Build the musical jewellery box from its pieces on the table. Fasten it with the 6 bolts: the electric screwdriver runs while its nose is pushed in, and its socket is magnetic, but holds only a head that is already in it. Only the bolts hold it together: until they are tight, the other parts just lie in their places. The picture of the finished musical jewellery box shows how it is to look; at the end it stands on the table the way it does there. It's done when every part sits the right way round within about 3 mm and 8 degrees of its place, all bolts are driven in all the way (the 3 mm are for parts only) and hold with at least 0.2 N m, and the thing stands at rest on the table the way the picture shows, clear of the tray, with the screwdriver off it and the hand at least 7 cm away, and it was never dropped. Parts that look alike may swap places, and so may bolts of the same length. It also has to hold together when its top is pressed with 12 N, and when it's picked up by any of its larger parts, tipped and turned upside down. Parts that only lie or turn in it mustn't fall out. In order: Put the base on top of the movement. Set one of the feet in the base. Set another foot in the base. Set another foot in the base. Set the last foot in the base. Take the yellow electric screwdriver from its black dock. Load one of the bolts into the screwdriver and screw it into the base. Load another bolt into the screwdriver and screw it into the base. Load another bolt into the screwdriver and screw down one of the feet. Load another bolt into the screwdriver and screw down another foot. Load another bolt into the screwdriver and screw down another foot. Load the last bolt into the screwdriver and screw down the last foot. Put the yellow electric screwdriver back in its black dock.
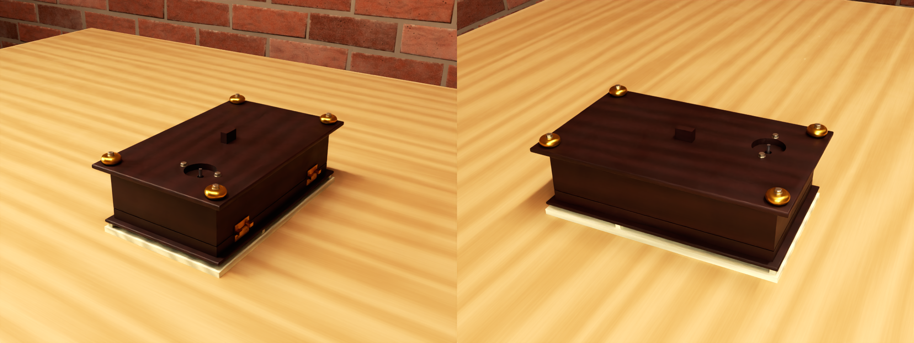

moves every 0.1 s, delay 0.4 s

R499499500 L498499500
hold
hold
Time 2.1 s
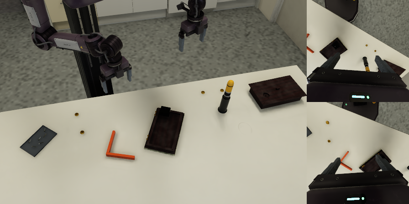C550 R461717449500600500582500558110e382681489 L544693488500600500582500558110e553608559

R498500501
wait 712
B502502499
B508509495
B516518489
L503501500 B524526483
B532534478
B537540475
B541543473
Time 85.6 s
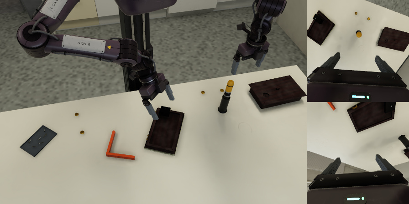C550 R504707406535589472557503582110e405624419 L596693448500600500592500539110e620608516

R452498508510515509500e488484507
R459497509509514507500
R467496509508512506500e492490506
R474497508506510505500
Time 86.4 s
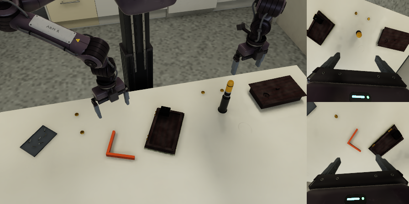C550 R459708409503600496586499551110e390609427 L595693448500600500592500539110e620608516

hold
hold
hold
hold
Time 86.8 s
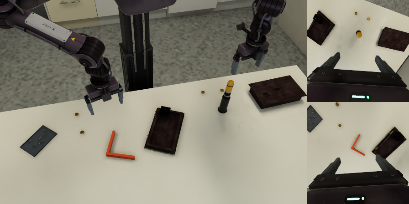C550 R455707410501600500589499546110e389609428 L595693448500600500592500539110e620608515

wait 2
R500500501 L500501501
R500506501 L500506501e500509498
R499514501 L499513501e500517498
R499518501 L499517501e500520498
R500516501 L500517501e500518498
R500511501e504505496 L500511501
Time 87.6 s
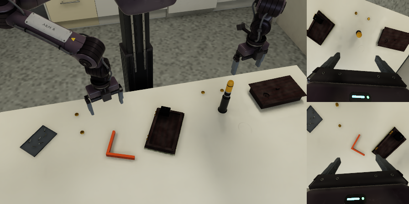C550 R455708410501600500589499546110e390610428 L596693448500600500592500539110e620610515

Le500505498
R499500501e503496497
Le500503498
Re503497497 L499499501
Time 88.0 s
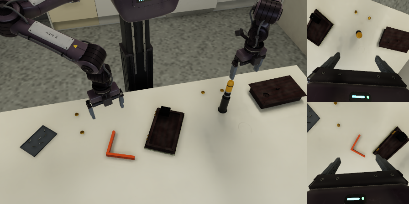C550 R455716410501600500589499546110e389618428 L596701448500600500592500539110e620616515

hold
hold
hold
hold
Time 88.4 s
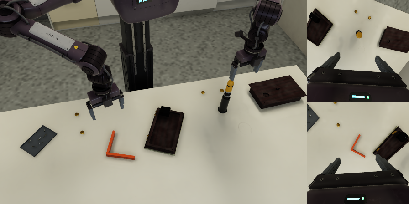C550 R455716410501600500589499546110e389617427 L595701448500600500592500539110e620617516

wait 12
L503500503
L509502506500501500500e501496504
L518505511500504500491e501491509
Re502501498 L528508516500509500500
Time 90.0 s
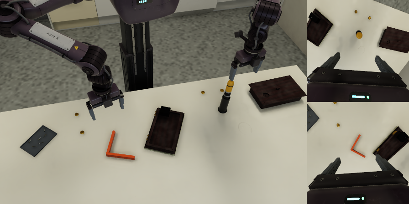C550 R455716410501600500589500546110e390617427 L595701448500600500592500539110e620617515

L535512521500515500474e501498521
Re501503499 L539512523500522500500
L541511522499526500460e500498521
Re501504499 L541514524500527500460
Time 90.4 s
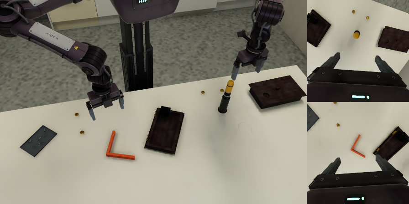C550 R455716410501600500589499546110e390616427 L601702451500600501594500534110e621615521

L541513522499528499460e499500514
Re501502499 L540515523500528500460
L540515521500528500460e499500506
L538519523500528499460
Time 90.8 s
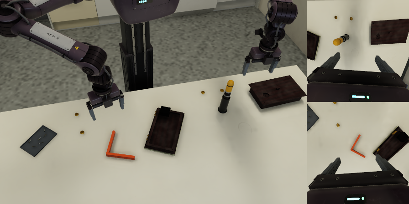C550 R455715410501600500589500546110e390616427 L619708461499600500600501501110e620616532

L537520521499528499461
L536524522500528499500
L534526520500528499500
L532530518500528500500
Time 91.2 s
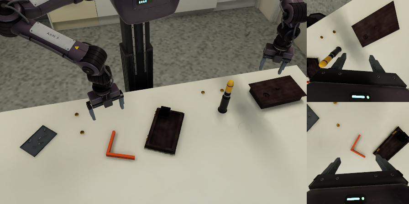C550 R455716410501600500589500546110e390616427 L638716471499600501591501459057e620616536

L528535515500528500500
L523538512499527499500
L516540510499524499500
L509541507500517499500
